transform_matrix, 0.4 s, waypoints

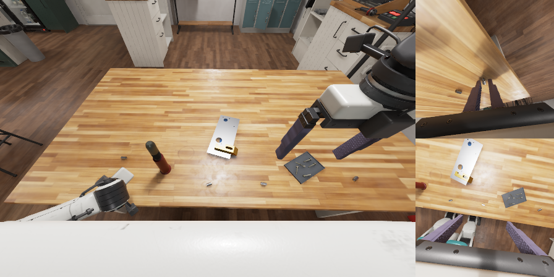R 300 -240 292, 1 0 -100, 0 -100 0, 128. L 315 384 23, 35 58 -74, -86 52 0, 20. Base. Head 0 55. Camera 142 0 576, 57 0 -82, 0 -100 0
right matrix: 1.000 -0.002 0.007 0.300 -0.002 -1.000 0.001 -0.240 0.007 -0.001 -1.000 0.292; gripper: 0.128
left matrix: -0.380 -0.857 0.349 0.315 -0.635 0.516 0.575 0.384 -0.672 -0.003 -0.740 0.023; gripper: 0.020
base: 0.000 0.000 0.000
head: 0.000 0.960

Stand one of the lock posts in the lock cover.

right matrix: 1.000 -0.003 0.005 0.300 -0.003 -1.000 0.004 -0.240 0.005 -0.004 -1.000 0.292
left matrix: -0.417 -0.857 0.304 0.316 -0.690 0.516 0.509 0.386 -0.592 0.003 -0.806 0.040
